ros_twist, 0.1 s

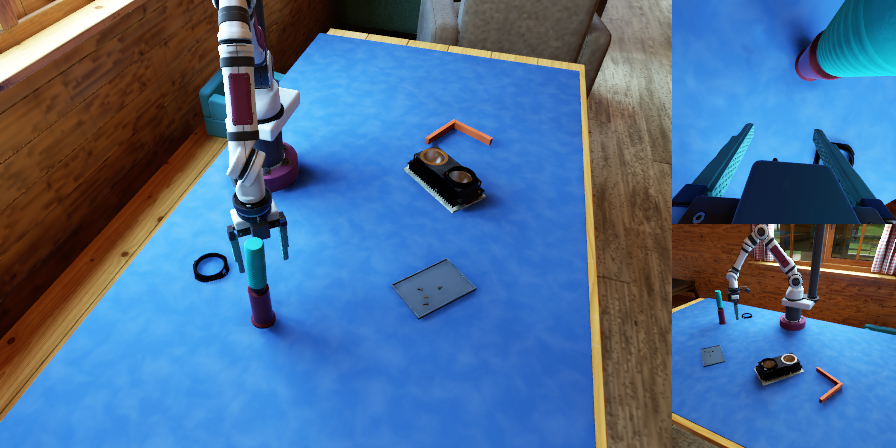R 146 -328 62, 1 1 -100, -77 -64 -2, 79. Camera 486 -901 814, -22 67 -71, 95 31 0

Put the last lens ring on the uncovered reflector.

twist: {linear: {x: -0.192, y: -0.029, z: -0.011}, angular: {x: -0.01, y: 0.00, z: -0.06}}
gripper: {position: 0.079}
